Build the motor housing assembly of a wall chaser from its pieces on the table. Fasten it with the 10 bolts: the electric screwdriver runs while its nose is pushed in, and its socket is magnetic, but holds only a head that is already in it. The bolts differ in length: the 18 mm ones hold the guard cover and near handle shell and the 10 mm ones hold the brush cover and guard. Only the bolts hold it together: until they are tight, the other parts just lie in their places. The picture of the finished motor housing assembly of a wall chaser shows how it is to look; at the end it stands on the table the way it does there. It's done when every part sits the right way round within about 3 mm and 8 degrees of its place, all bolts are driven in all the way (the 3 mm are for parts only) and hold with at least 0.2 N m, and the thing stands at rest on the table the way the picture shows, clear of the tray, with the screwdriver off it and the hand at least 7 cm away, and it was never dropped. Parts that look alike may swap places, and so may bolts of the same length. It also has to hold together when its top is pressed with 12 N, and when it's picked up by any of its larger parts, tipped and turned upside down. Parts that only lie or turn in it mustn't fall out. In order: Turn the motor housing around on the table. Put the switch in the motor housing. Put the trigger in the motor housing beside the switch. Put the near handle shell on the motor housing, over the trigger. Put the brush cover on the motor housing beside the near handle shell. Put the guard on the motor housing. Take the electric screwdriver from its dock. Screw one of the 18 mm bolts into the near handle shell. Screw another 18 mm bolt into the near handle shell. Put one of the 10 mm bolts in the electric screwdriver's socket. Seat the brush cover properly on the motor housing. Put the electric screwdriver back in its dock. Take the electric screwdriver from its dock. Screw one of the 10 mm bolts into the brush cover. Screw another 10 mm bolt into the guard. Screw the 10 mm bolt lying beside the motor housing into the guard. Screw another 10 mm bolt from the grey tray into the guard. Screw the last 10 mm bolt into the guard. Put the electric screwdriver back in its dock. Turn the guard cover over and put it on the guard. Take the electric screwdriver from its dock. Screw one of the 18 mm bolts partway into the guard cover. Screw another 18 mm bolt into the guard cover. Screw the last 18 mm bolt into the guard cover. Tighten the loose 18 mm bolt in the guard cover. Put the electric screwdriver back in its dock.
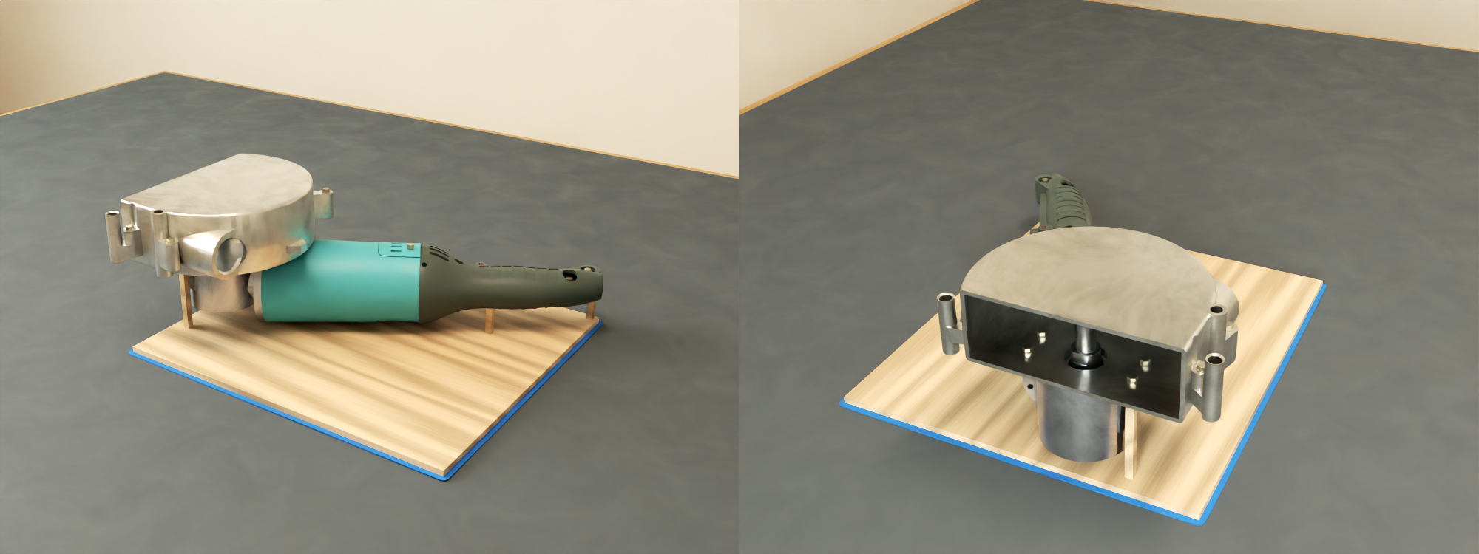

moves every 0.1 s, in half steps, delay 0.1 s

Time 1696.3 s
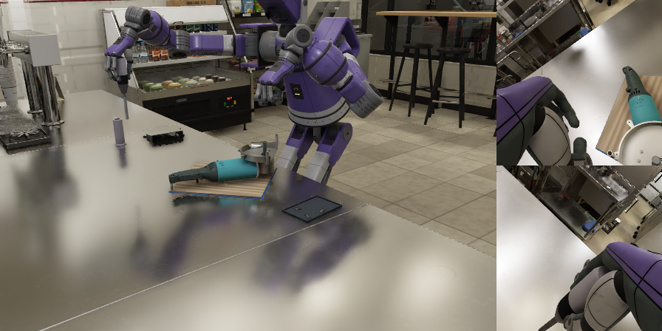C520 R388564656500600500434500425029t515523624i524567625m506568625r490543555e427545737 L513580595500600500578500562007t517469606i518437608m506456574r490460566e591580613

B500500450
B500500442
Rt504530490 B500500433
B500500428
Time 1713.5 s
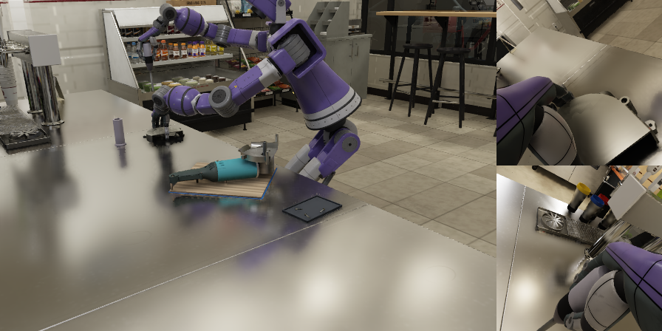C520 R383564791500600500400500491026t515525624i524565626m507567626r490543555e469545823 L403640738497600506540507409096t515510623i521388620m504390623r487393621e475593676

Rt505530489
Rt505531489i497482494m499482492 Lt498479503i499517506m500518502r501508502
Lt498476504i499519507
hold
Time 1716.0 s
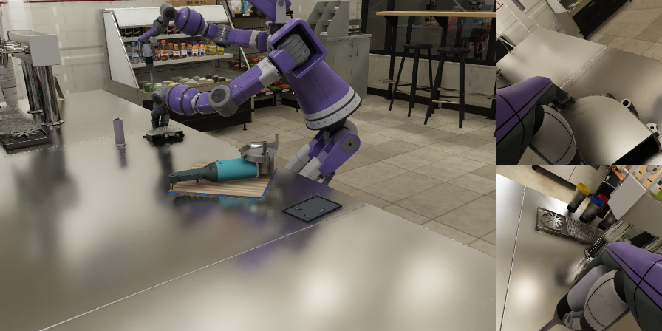C520 R383564791500600500400500491025t517525624i524564626m505566626r490543555e469545823 L403639739497600506540507409096t515512623i521390622m504393625r488396623e475592676

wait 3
Li499514505
hold
hold
Rt502531489
L502510499500498500500r500506501
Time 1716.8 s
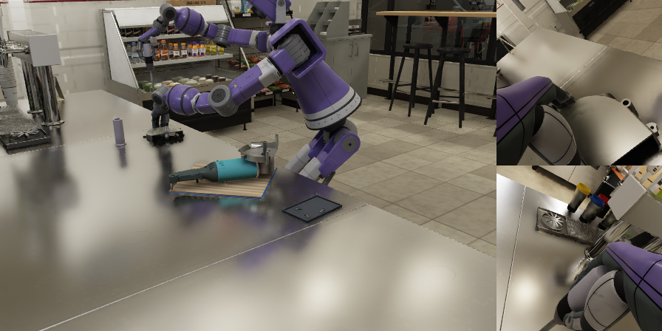C520 R383564791500600500400500491025t516525624i524564626m505566626r490543555e469545823 L403639739498600506540507409096t515512623i521390622m504393625r488396623e475592676

hold
Lt502467505
hold
hold
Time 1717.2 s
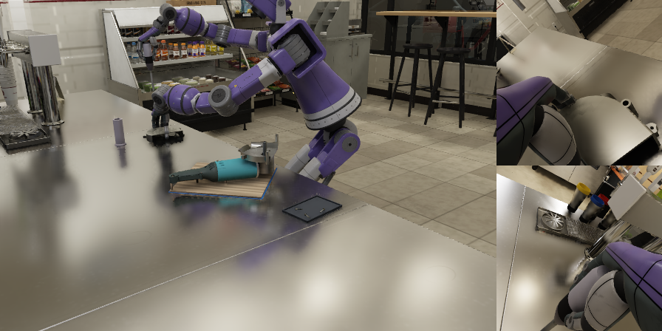C520 R383564791500600500400500491024t514525624i524564626m505566626r490543555e469545823 L403639739498600506540507409096t515512623i521389622m504393625r487396622e475592676

Lr501506501
hold
Li498513505
hold
Lt503467505
Rm500482491
hold
hold
hold
hold
Lr501507502
Rt504531489
Lm501512501
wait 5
Li499513504
hold
hold
hold
L501510497
hold
hold
Rt504531490 Lm500512500
hold
hold
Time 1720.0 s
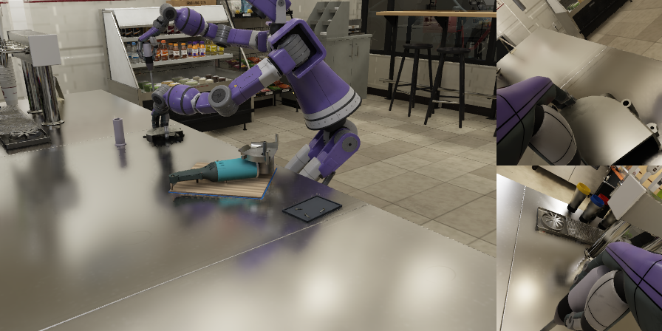C520 R383564791500600500400500491025t515525624i524564626m505566626r490543555e469545824 L403639739498600506540507409096t515512623i521389622m504393625r487396623e475592676

Rt504532489 Lt502466505
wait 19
Lr501508501
hold
hold
L501508497t502465505m501512501r501507502
L501498497
L501480497
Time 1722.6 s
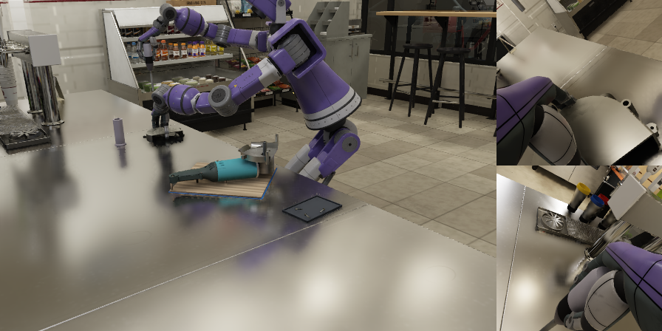C520 R383564791500600500400500491025t515525625i524563626m505566626r490543555e469545823 L403639739498600506540507409096t515512623i521389622m504393625r487396623e475592676

L499450498t500466504r501508501
Rm501482491 L497422499t498466504
L500406500t496467504m501514501
L503396501m502516501r502511502e479460484
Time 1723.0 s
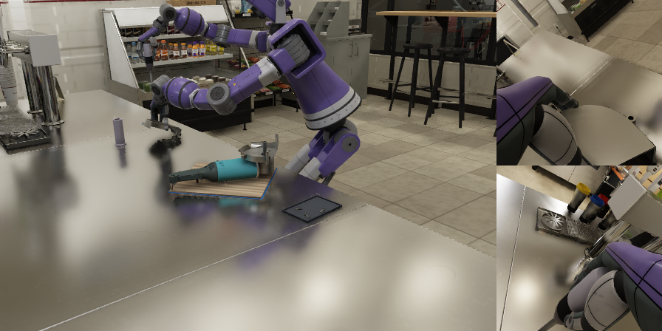C520 R383564791500600500400500491025t515525625i524563626m508566626r490543555e469545823 L403624738497600506541507409096t518507625i520402626m504390624r486393622e473588673

Rm498482491 L502390499t494473502i500510502m501515501r503510502
Rt505532489 L501388497t498477501m499505500r503509502
L505388496r503510503
L508392493t498477500i500503500m499505500r503510503
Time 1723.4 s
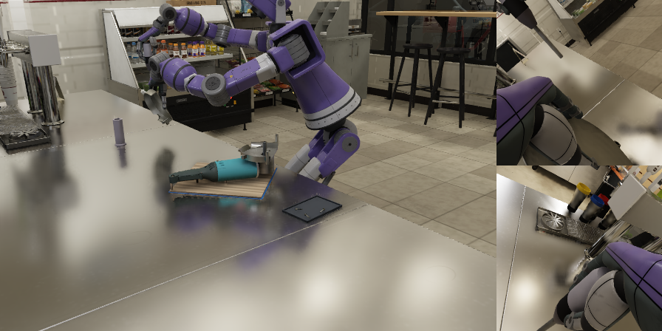C520 R383564791500600500400500491025t515525625i524563626m507566626r490543555e469545823 L404600738497600506541507409072t519496627i520414629m505404625r484384618e468578671

L516402479500496500500t497478499r503510503
L526410465500492500500m500505500
L539424449500490500500t497481498i500498499m499505500
L552434438500488500500t497483498i500498498r505511504
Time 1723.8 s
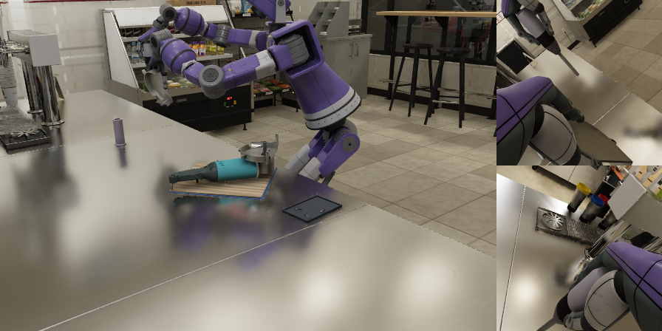C520 R383564791500600500400500491025t515525625i524563626m507566626r490543555e469545824 L408582733497600506544507410061t519489627i520420629m505407625r483382617e466572667

L560438431500488500500t498483498i501499498m499506500
L562442430499488498500t498483498i501501498m499507500e516490434
Rt505532489 L557442430501488497500t499483496i500506497m500510499
L555442424501486497500t501478492i500520495m500522498r500504501
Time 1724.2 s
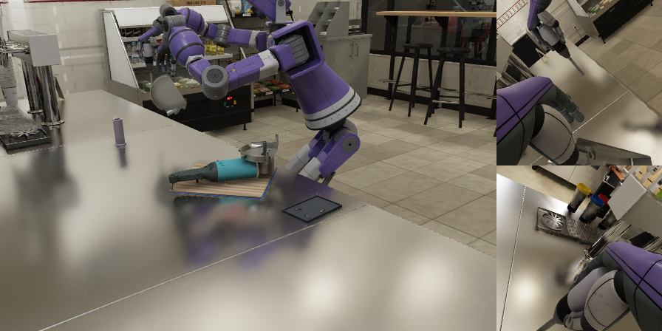C520 R383564791500600500400500491025t515525625i524563626m507566626r490543555e469545823 L422567716496600506553507416037t517470624i521422627m504415625r488392621e470570650

L499502503500500500500t501482493m500520498r500503501
Li500512497m500514498r500505501
R497502503 Lt500494498i500507498m500508498r500504501
Lt500496499i500505499m500506499r500503501
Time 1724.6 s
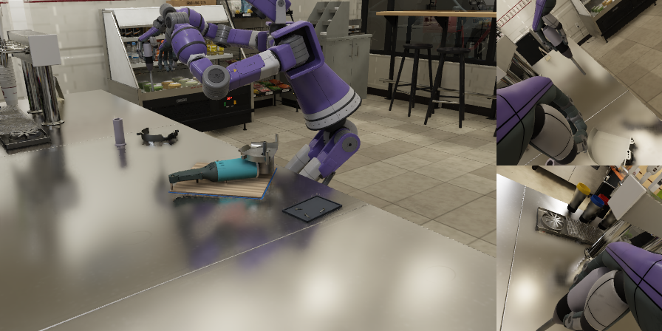C520 R382564791500600500400500491025t516525625i524563626m507566626r490543555e469545823 L422567717496600506553507416000t518453617i521440622m504435623r488397622e470570651

Lt500496499i500505499m500505500r500503500
L500502500t500495499i500505499m500503500r500502500
Lt500495499i500506499m500503500
Lt500494498m500503500r500502500
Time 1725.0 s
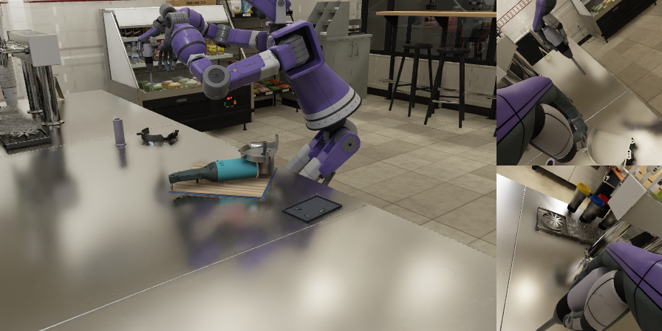C520 R383564791500600500400500491025t516525625i524563626m507566626r490543555e469545823 L422567717496600506553507416000t517451618i521442623m504441622r488400622e470570651

Lt501493498i499508498m500503500
Lt501493497m500503500
Lt501493497i500509497r500502500
Lt501492497i500510497m500503500
Li500510496r500502500
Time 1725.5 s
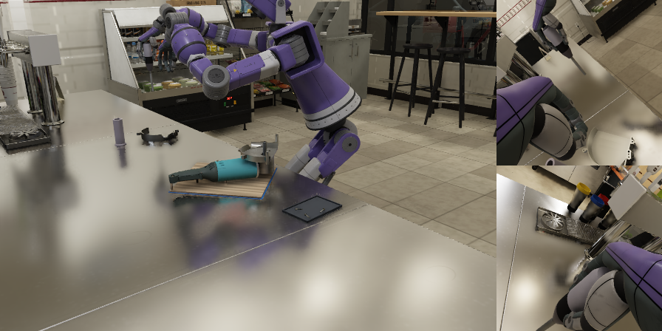C520 R383564791500600500400500491025t516525625i524563626m507566626r490543555e469545823 L422568717496600506553507416000t517450619i521442624m504446623r488404622e470570651

Lt501491496i499510496r500502500
Li499511496m500502499
Lt501491496m500502499r500502500
hold
Lt502490495m500502499r500502500
Lr500502500
Li499512495
Lr500502500
Lr500502500
Lr500502500
Lr500502500
Lr500502499
Rt505532489 Lm501502499r500502499
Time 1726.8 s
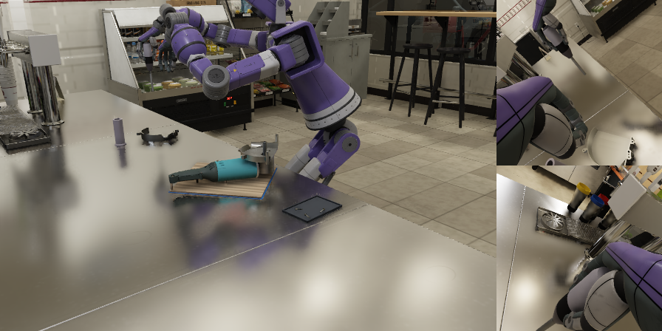C520 R383564791500600500400500491025t516525625i524563626m507566626r490543555e469545823 L422568717496600506553507416000t516450619i520442624m504447623r488411622e470570651

Lr500503500
Lr500504500
Lr500504500
Lr500504500
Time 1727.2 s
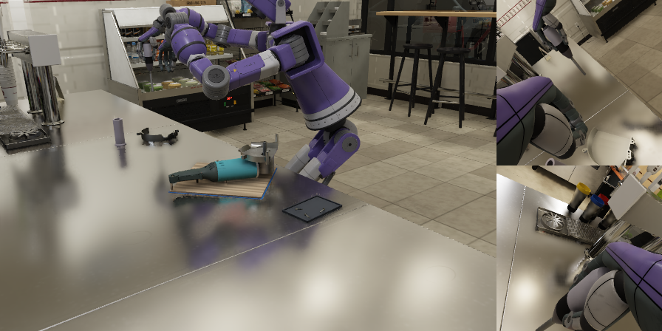C520 R383564791500600500400500491025t517525625i524563626m507565626r490543555e469545823 L422568717496600506553507416000t516450619i520442624m505447623r488415622e470570651

Lr500504500
Rt503532489 Lr500504500
Lr500504500
Lr500504500
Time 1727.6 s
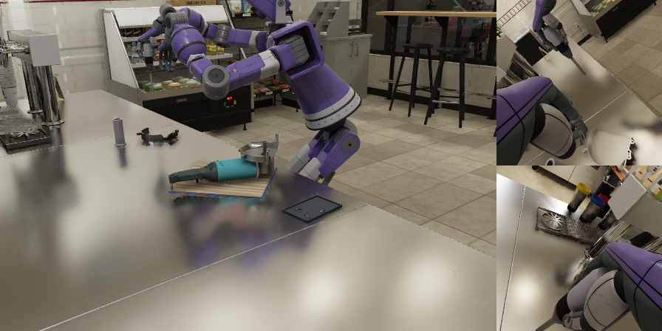C520 R383564791500600500400500491025t516525625i524563626m507565626r490543555e469545823 L422568717496600506553507416000t516449619i520442624m505447623r488420622e470570651

Lr500504500
Lr500504499
Lr500504499
Lr500503500
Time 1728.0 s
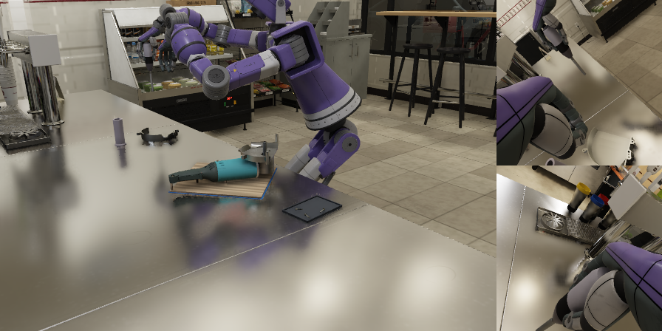C520 R383564791500600500400500491025t516525625i524563626m507565626r490543555e469545823 L422568717496600506553507416000t516449619i520442624m505447623r488425621e470570651

Lr500502500
Lm500503499r500503500
hold
Lr500502500
Lt502490495r500502500
Lr500502500
Li500513495r500502500
Lr500502500
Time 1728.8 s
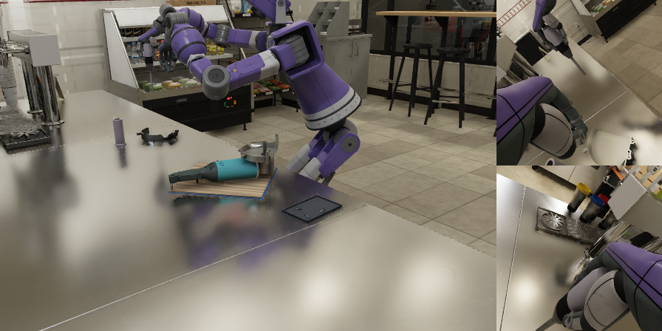C520 R383564791500600500400500491025t516525625i524563626m507565626r490543555e469545823 L422568717496600506553507416000t516450619i520442624m505448623r488432621e470570651

hold
Lr500502500
L499504503
L492522507500502500500r500502500
L484546514500504500500
L476574522500506500500r500502500
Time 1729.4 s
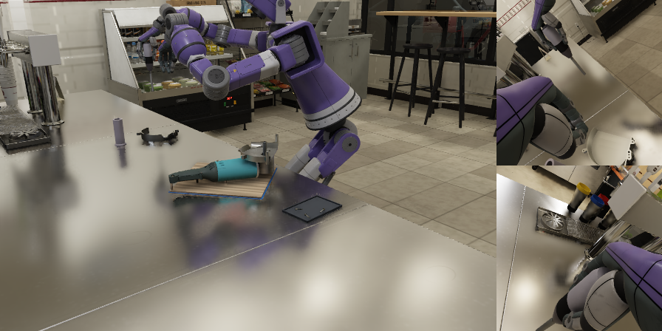C520 R383564791500600500400500491025t516525625i524563626m507565626r490543555e469545823 L421570717496600506553507415000t516450619i520442624m505448623r488434621e470571651

L471596530500506500500
L470600534500506500500r500502500
L473600537500506500500t501489495
L476606539500506500500r500502500
